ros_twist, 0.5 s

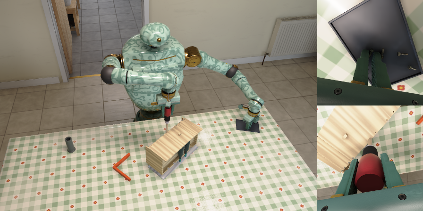R 476 4 333, 1 0 -100, 1 -100 0, 36. L 369 576 15, 0 -1 -100, -49 87 0, 7. Base. Camera 1487 -243 1318, -73 14 -67, 18 98 1

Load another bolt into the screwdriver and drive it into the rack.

right_twist: {linear: {x: 0.000, y: 0.000, z: 0.000}, angular: {x: 0.00, y: 0.00, z: 0.00}}
right_gripper: {position: 0.000}
left_twist: {linear: {x: 0.001, y: -0.001, z: -0.001}, angular: {x: 0.00, y: 0.00, z: 0.00}}
left_gripper: {position: 0.004}
cmd_vel: {linear: {x: 0.000, y: 0.000}, angular: {z: 0.000}}
